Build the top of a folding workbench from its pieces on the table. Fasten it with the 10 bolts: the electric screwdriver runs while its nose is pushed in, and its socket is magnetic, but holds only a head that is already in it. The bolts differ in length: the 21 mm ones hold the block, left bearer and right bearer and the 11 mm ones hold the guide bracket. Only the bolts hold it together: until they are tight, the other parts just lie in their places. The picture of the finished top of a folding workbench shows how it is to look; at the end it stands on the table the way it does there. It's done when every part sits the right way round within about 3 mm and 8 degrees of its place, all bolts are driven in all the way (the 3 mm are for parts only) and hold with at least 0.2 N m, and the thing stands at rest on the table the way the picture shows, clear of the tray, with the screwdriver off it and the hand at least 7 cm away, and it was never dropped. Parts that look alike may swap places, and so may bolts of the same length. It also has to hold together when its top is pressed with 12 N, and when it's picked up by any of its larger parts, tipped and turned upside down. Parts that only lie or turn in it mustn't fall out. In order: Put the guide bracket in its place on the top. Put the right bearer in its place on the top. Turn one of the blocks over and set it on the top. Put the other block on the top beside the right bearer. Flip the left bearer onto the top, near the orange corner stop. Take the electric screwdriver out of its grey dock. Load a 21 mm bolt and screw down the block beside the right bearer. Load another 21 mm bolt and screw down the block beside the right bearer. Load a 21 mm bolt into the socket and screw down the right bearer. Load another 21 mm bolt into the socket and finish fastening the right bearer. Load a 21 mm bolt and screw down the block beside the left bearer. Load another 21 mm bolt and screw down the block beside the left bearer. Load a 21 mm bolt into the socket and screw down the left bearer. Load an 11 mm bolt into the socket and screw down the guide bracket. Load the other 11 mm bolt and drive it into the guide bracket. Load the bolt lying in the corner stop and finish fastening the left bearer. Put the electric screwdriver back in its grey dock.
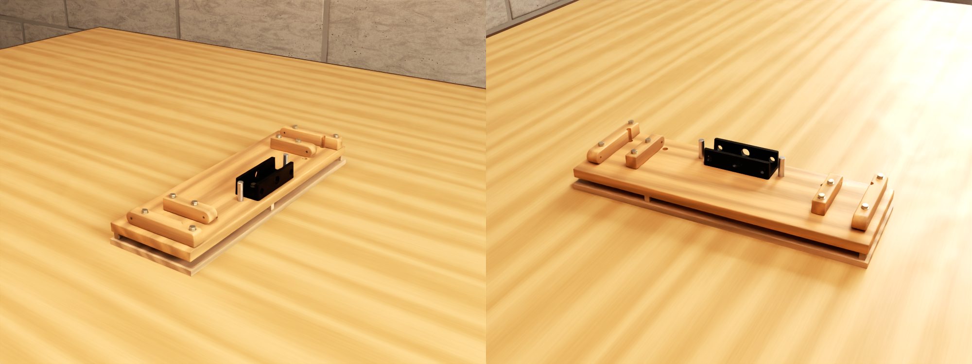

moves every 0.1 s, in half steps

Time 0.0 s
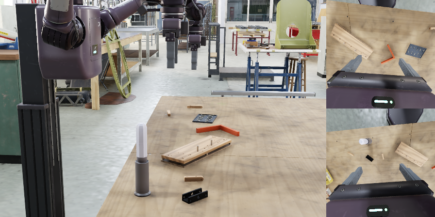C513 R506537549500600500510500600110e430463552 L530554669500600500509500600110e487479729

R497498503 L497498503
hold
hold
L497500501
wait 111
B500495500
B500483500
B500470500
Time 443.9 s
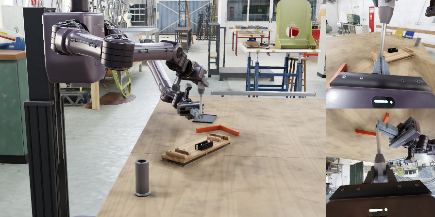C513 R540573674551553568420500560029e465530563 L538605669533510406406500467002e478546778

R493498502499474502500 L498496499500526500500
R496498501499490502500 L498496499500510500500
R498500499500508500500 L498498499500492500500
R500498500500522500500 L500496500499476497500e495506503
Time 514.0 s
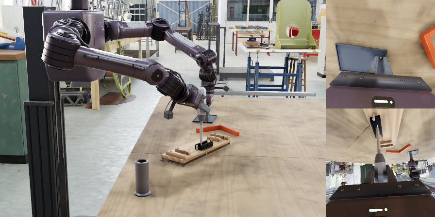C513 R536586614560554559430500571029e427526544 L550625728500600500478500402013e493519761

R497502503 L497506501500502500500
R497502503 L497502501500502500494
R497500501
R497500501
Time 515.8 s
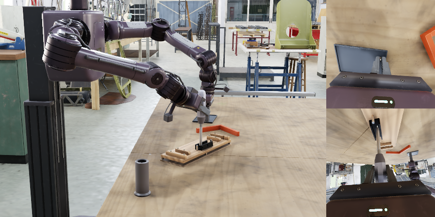C513 R536588615560554559430500571029e428527544 L550625728500600500477500403006e493520761

R494506500 L500500508
R494508500 L501500511
R494508500 L499500510
R494510500 L498502508
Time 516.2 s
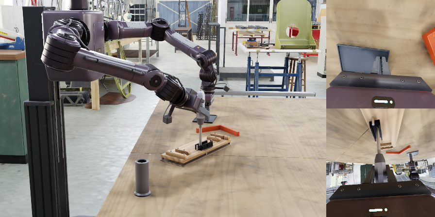C513 R536589615561552559430501571029e427527544 L550625730500600500477500403005e493520761

L499502504500500500509
hold
hold
hold
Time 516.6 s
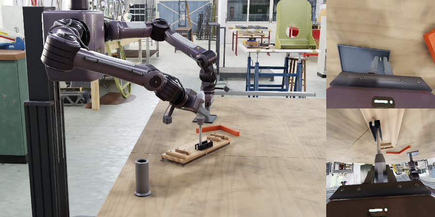C513 R536589615561553559430501571029e427527544 L551625731500600500477500403014e493520761

hold
hold
hold
R496508501
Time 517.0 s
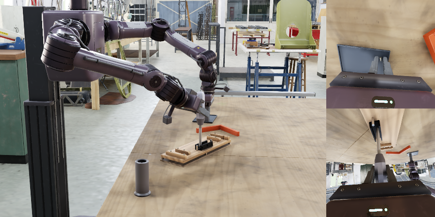C513 R536589615561552559430500571029e427527544 L551625730500600500477500403014e493520761

hold
hold
hold
hold
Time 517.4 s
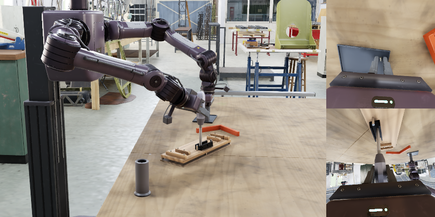C513 R536589614561553559430501571029e427527544 L551625730500600500477500403014e493520761

hold
hold
hold
hold
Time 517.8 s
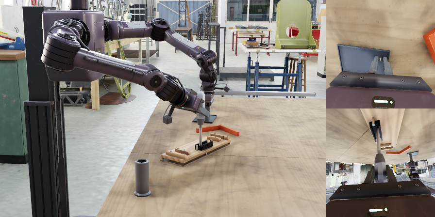C513 R536589614561553559430501571029e427527544 L551625730500600500477500403014e493520761

hold
hold
hold
hold
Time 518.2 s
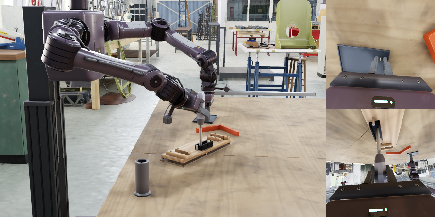C513 R536589614561553559430501571029e427527544 L551625730500600500477500403014e493520761

hold
hold
hold
hold
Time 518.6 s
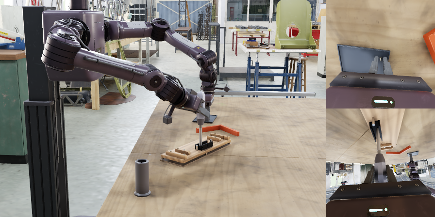C513 R536589614561553559430501571029e427527544 L551625730500600500477500403014e493520761

hold
hold
hold
L497500501500496500500
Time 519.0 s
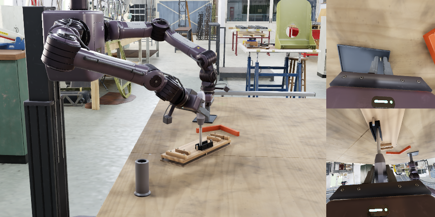C513 R536589614561553559430501571029e427527544 L551625730500600500477500403014e493520761

L491500501500488500500
R495510503 L484500504500484500500
L486500504500486500500
L491502503500488500500
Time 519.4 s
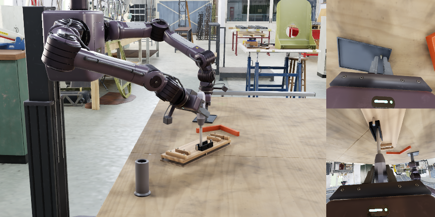C513 R536589614561553559430501571029e427527544 L548625731500600500488500401014e492520763

L494506500
L496506499
hold
L500502500498500499494
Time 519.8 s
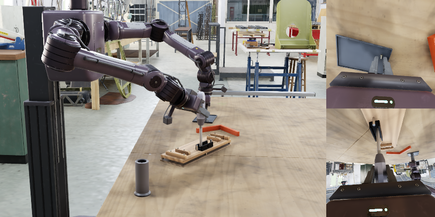C513 R536589614561553559430501571029e427527544 L548626731499600500489500401013e492521764

hold
hold
R495510503
hold
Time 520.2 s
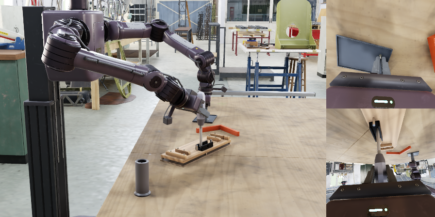C513 R536590614561553559430501571029e427527544 L548626731500600500490500401005e492521764

hold
hold
hold
hold
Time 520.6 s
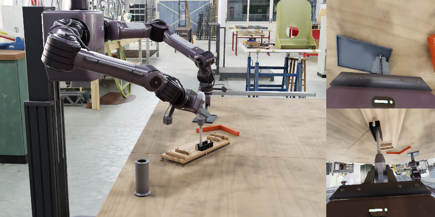C513 R536590614561553559430501571029e427527544 L548626731500600500490500401005e492521764

hold
L501500498
R493508502 L504500499
L507500498
